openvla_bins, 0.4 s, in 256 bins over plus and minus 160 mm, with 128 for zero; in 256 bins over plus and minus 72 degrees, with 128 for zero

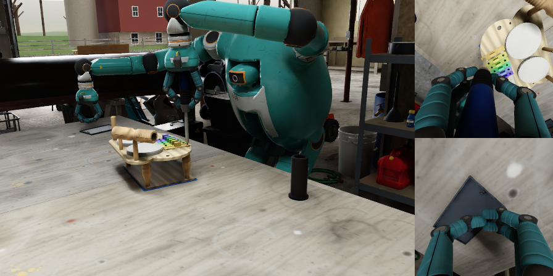R -501 -64 1589, 2 96 27, -100 3 -4, 0, tips 0 -5 128, 12 4 129, -12 4 130. L -60 -96 1007, 6 95 30, -99 2 14, 17, tips 0 18 145, 12 -18 146, -12 -14 147. Base. Camera 383, -3 -96 -26

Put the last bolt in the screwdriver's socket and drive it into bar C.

128 128 128 128 128 128 0 128 128 128 128 128 128 128 128 128 128 130 130 128 128 128 4 128 128 128 128 128 128 128 128 128 128 128 128
